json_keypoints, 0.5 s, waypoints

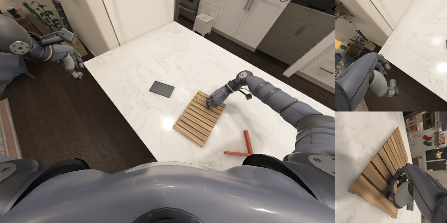R 469 -255 13, 30 40 -87, -80 60 0, 0, tips 18 40 105, 19 54 107, 7 45 63, -10 43 56, -22 42 51. L 469 331 273, 0 0 -100, -98 -21 0, 18, tips 17 -24 106, 17 -70 108, 6 -44 74, -10 -40 66, -22 -39 59. Base. Camera 114 -1 596, 47 -1 -89, -2 -100 0
{"right": {"points": [433.4, -302.9, 116.9, 477.4, -261.1, 12.9, 461.4, -249.0, 12.9], "thumb": [18.5, 40.4, 105.1], "index": [19.2, 54.1, 106.6], "middle": [6.8, 45.0, 62.8], "ring": [-10.0, 43.2, 55.9], "little": [-21.8, 42.2, 51.1]}, "left": {"points": [469.4, 331.5, 393.0, 451.0, 327.3, 273.0, 487.9, 335.2, 273.0], "thumb": [17.0, -23.9, 106.2], "index": [17.0, -69.5, 107.6], "middle": [6.3, -43.8, 73.9], "ring": [-10.1, -40.3, 66.2], "little": [-21.6, -39.2, 59.3]}, "base": [0.0, 0.0, 0.000]}

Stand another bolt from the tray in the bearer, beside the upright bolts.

{"right": {"points": [433.3, -303.0, 116.1, 480.5, -263.5, 12.1, 458.2, -246.8, 12.1], "thumb": [17.8, 29.9, 107.5], "index": [17.8, 63.6, 107.7], "middle": [6.8, 43.4, 69.0], "ring": [-10.0, 42.1, 60.5], "little": [-21.8, 41.6, 54.7]}, "left": {"points": [469.6, 331.7, 393.0, 451.2, 327.3, 273.0, 488.0, 335.2, 273.0], "thumb": [17.0, -24.0, 106.1], "index": [17.4, -69.2, 107.6], "middle": [6.3, -43.9, 73.7], "ring": [-10.2, -40.2, 65.3], "little": [-21.5, -39.2, 59.3]}, "base": [0.2, 0.0, 0.000]}
